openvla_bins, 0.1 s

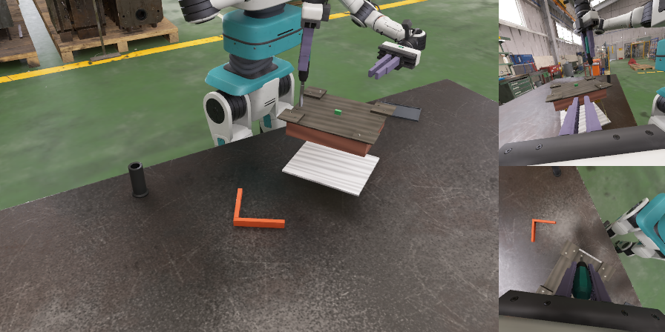R 144 -276 1177, -8 80 60, 12 -59 80, 27. L 394 -290 1371, -69 53 -49, -72 -41 56, 13. Base. Camera 802, 0 -81 -59

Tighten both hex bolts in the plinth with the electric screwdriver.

128 129 129 128 128 128 0 128 128 128 128 128 128 25 128 128 128
